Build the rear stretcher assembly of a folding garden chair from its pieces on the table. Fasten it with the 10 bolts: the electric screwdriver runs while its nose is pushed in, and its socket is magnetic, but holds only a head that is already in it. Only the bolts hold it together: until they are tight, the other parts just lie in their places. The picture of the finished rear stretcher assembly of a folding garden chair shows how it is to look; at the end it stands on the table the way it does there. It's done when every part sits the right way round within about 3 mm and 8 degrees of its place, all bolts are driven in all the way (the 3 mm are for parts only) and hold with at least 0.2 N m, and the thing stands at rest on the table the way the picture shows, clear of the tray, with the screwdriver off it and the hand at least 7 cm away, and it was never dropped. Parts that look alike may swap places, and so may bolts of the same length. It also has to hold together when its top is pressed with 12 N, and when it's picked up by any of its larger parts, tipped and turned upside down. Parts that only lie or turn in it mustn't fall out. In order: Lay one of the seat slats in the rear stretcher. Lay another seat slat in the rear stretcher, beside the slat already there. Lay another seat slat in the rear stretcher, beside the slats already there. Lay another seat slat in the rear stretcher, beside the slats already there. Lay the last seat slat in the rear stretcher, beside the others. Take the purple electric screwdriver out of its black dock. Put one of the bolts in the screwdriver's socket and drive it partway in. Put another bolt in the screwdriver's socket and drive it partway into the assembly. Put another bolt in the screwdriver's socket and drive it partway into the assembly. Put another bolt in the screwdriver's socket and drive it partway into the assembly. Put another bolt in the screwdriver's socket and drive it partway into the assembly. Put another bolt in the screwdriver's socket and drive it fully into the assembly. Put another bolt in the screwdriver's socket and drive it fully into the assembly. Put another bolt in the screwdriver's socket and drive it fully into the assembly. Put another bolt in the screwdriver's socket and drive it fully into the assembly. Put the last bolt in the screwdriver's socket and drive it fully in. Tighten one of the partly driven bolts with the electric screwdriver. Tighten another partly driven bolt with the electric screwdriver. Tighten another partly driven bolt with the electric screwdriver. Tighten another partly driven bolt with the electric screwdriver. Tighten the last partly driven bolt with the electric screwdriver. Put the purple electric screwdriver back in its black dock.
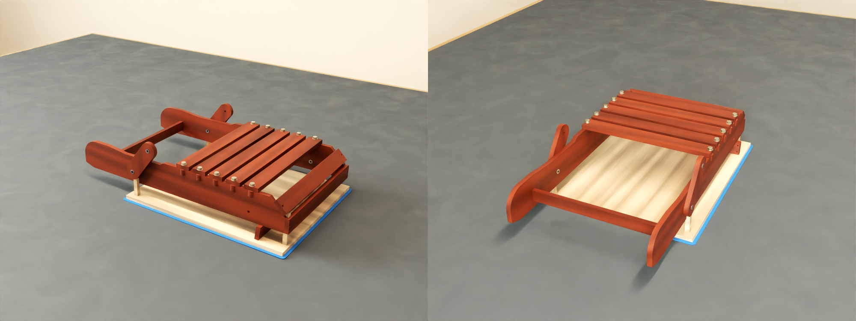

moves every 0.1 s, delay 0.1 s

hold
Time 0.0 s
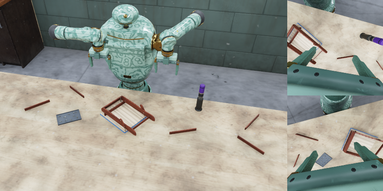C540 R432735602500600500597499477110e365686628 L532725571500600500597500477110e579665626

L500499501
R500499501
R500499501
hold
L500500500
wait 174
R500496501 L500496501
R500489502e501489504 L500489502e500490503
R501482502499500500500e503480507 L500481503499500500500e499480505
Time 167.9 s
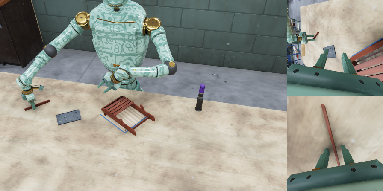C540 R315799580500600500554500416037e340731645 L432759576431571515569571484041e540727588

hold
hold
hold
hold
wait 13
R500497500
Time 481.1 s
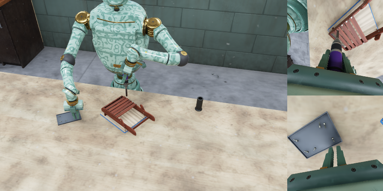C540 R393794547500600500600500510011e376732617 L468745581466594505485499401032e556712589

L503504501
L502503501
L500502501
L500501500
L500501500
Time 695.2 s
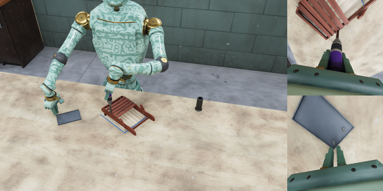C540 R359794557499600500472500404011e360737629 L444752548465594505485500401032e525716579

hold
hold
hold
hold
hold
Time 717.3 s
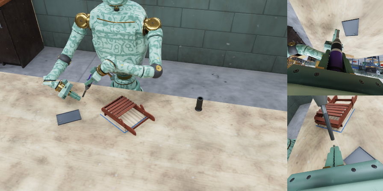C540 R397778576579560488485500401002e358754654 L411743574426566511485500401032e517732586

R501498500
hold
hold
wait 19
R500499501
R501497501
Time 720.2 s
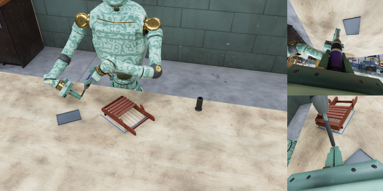C540 R398776576579560489485500401002e358753654 L410743574425566511485500401032e517732587

R502498500
R502498501
R501498502499500499500 L500500501
R500498502
R500498502
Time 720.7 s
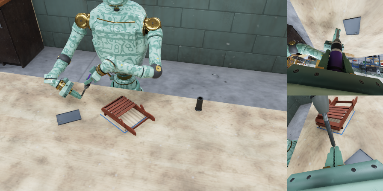C540 R399776576579560488485500401002e358754654 L411743574426566511485500401032e517732586

R500498501
R499498499
hold
R501498499
hold
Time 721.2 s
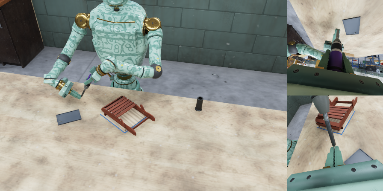C540 R398776576579560488485500401002e358753654 L411743574425566511485499401032e517733587

R503496500
R504494500
R505492500
R505491500
hold
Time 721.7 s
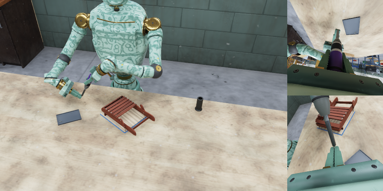C540 R399775576578561488485500401002e357753654 L411742574425566511485499401032e517732586

hold
hold
Re504502500
R501499501
R499502501
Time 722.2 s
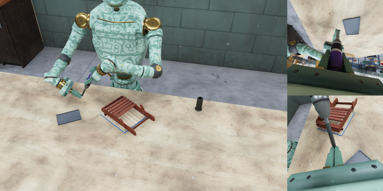C540 R399774576579561488485500401002e358753653 L411742574426566511485500401032e517732586

R499502501
R499502501
hold
hold
hold
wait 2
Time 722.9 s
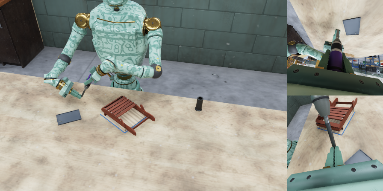C540 R399775576579560488485500401002e358754654 L411743574426566511485500401032e517732587

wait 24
R501500500500500500514
R500500500500500500508
hold
R493495502500500501500
R484491502501500502500
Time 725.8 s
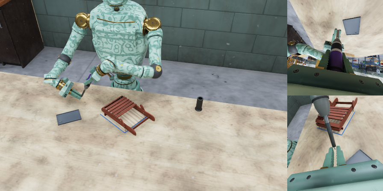C540 R399775576579560488485500401010e358754654 L411743574425566511485500401032e517733587

R477498493503501509500
R472511481505502518500 L501499500
R470519472506503524500e502483468 L509499493500500497500
R469522469506504528504 L519498484499500493500
R468522467506504529500 L529497476498500489500e511482490
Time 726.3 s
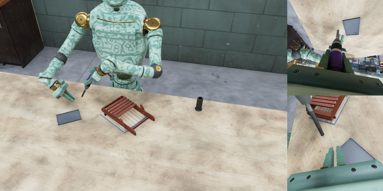C540 R386778569563577491482503402010e354746645 L412743573427567511485500401032e518732586

R466521466506504529497 L537497471498500487500
R467521467505505529500 L541496468498500485500
R469520470504504528500 L542496467497500484500
R475515476503503524500 L541496468497500485500
R482510482501502517500 L540496468498500485500
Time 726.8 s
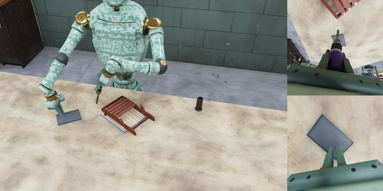C540 R370790553521598498474503403011e364734624 L429742559443582509485500401032e524719580

R490505490500501510500 L534498473498500487500
L525500479498499490500
L515506488499499493500
L507510495499500497500
L502509500
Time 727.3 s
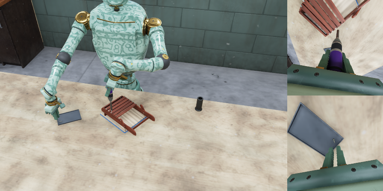C540 R363794546500600500472500404011e369729618 L447742545463593506486500401032e527710578

hold
hold
hold
hold
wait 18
L502500501
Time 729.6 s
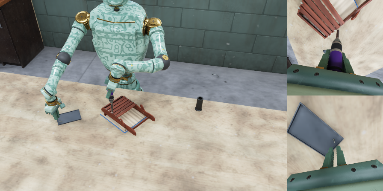C540 R363794546500600500472500404011e369729618 L447745544465593505485500401032e527711578

L503502501
L503504501
L501504501
L500502501
L500501501
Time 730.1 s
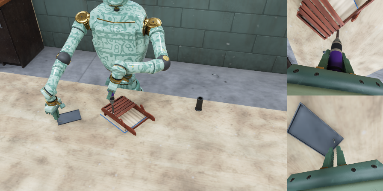C540 R363794546500600500472500404011e369729618 L448747544465593505485500401032e528712579

L500501501
L500501500
L500501500
L500501501
hold
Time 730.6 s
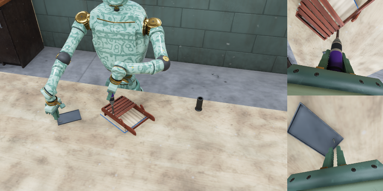C540 R363794546500600500472500404011e369729618 L448749544465593505485500401032e528713579

hold
hold
hold
hold
hold
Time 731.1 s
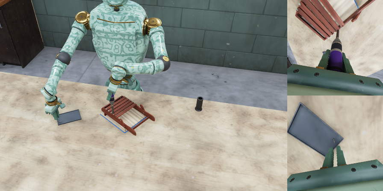C540 R363794546500600500472500404011e369729618 L448749544465593505485500401032e528714579

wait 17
L500499500
L501500500
L502500500
L502500499
hold
L501500501
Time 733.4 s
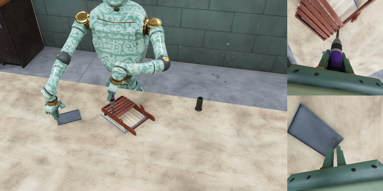C540 R363794546500600500472500404011e369729618 L449750544465593505485500401032e528714579

L501500501
L501500500
hold
L501500501
hold
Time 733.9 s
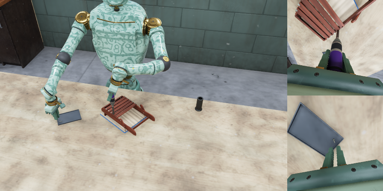C540 R363794547500600500472500404011e369729618 L449750544464593506485500401032e528714579

L500500501
L499500501
L499500500
hold
hold
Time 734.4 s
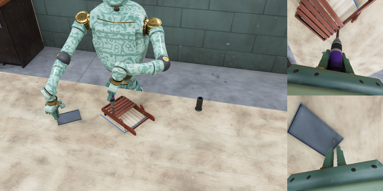C540 R363794547500600500472500404011e369729618 L449750544465593505485500401032e528714579

L501500501
hold
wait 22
L500501500
L500502500
L500503500
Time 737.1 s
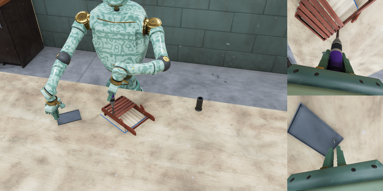C540 R363794547500600500472500404011e369729618 L449750544464593505485500401032e528714579

L500505500
L500505500
hold
hold
hold
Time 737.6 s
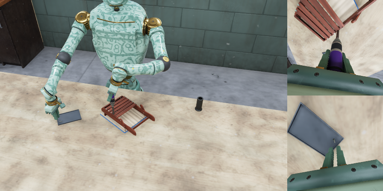C540 R363794547500600500472500404011e369729618 L449751544464593505485500401032e528715579

hold
hold
hold
L500504501
hold
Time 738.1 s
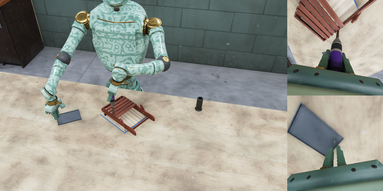C540 R363794547500600500472500404011e369729618 L449751544464593505485500401032e528715579

hold
hold
hold
hold
hold
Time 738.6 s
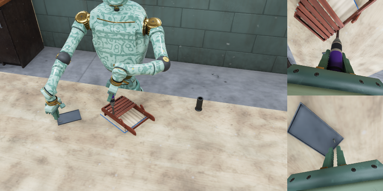C540 R363794547500600500472500404011e369729618 L449751544464593505485500401032e528715580

L500504500
hold
hold
hold
hold
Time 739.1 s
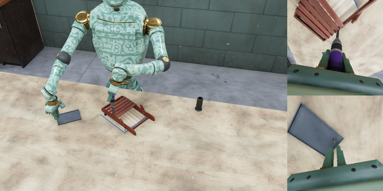C540 R363794547500600500472500404011e369729618 L449751544464593505485500401032e528715580

L500503501
hold
L501504500
hold
L500503501
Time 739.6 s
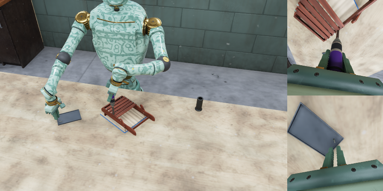C540 R363794547500600500472500404011e369729618 L449751544464593505485500401032e528715580

L500503501
hold
hold
hold
L500503500
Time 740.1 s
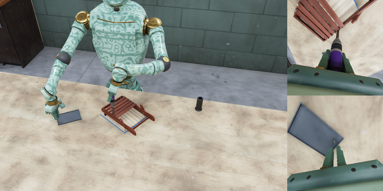C540 R363794547500600500472500404011e369729618 L449752544464593505485499401032e528715580

hold
hold
L501503500
hold
hold
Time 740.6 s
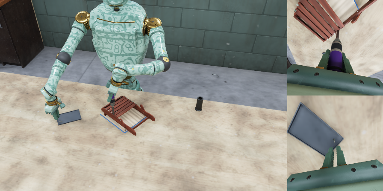C540 R363794547500600500472500404011e369729618 L449752544464593505485500401032e528715580

L500503500
hold
hold
hold
hold
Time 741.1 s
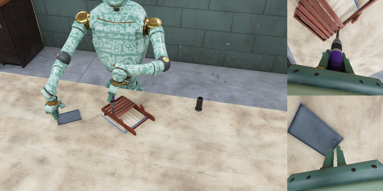C540 R363794547500600500472500404011e369729618 L449752544464593505485500401032e528715580

hold
L500503500
hold
hold
hold
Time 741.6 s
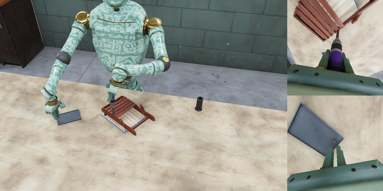C540 R363794547500600500472500404011e369729618 L449752544464593505486500401032e528715580

L500501501
L500498501
L501498500
hold
L500500501
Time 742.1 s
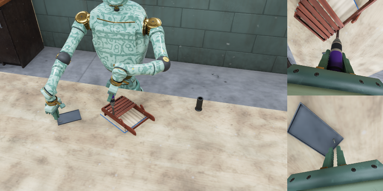C540 R363794547500600500472500404011e369729618 L449751544464593505485500401032e528715580

L500500501
hold
hold
hold
L500499500500497500500
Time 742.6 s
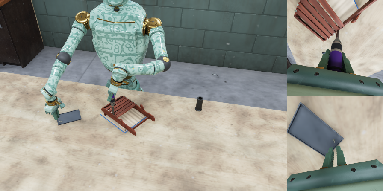C540 R363794546500600500472500404011e369729618 L449751544464593505485500401032e528715580

L500498500500495500500
L500496500500496500500
L500493501
L500493501500503500500
L500496501500505500500
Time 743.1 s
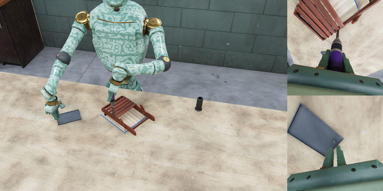C540 R363794546500600500472500404011e369729618 L449750544464593503491500400032e529714579

L500499500500504500500
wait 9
L500498501
hold
hold
hold
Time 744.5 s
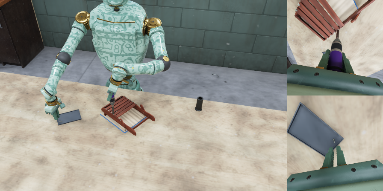C540 R363794546500600500472500404011e369729618 L449750544464593505485500401032e528714579

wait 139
R505502499
R512505497
R515507496
R512507497
R506507498
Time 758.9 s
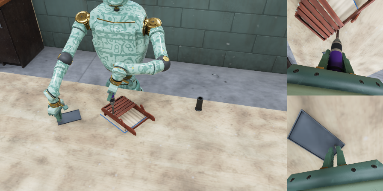C540 R368796545500600500472500404011e373729616 L449750544464593505485500401032e528714579

R502506500
R501504500
R500502500
R500501500
hold
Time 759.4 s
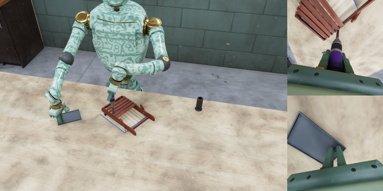C540 R369799545500600500472500404011e375728615 L449750544464593505485500401032e528714579

hold
R501499500500500500497
hold
hold
hold
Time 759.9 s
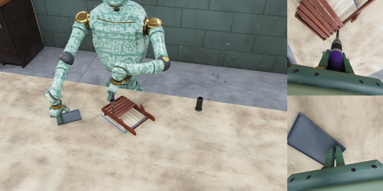C540 R369799544500600500472500404007e376728614 L449750544464593505485500401032e528714579

hold
R500499501
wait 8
R503500502
R506500503
R508499503
R508499503
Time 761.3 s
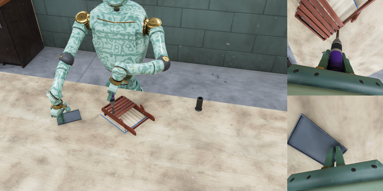C540 R371799545500600500472500404007e375729615 L449750544464593505485500401032e528714579

hold
R501499501499501500504
hold
R500500501500500500500
hold
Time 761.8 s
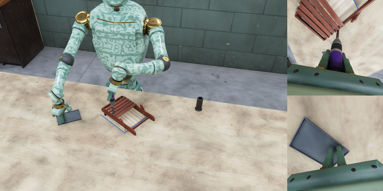C540 R373799546500600499471499404011e374732617 L449750544464593505485500401032e528714579

R500498501
R497492501
R494486502
R490485504500500500503
R488489505
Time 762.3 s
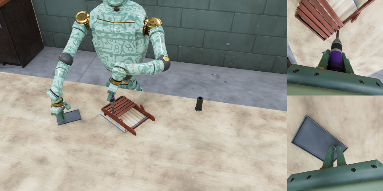C540 R371795546500600499471499404011e373732618 L449750544464593505485500401032e528714579

R491494504
R497498501500500500496
R500499500
hold
R500499501
